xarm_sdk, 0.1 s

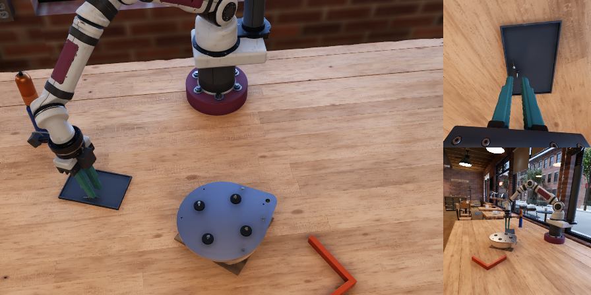R 315 -319 41, 7 15 -99, -87 50 2, 14. Camera 985 -111 954, -64 8 -77, 12 99 0
arm.set_servo_cartesian([314.8, -318.6, 40.9, 178.9, 9.5, -119.9])
arm.set_gripper_position(149)

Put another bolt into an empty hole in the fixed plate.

arm.set_servo_cartesian([313.2, -320.4, 33.5, 180.0, 8.6, -117.6])
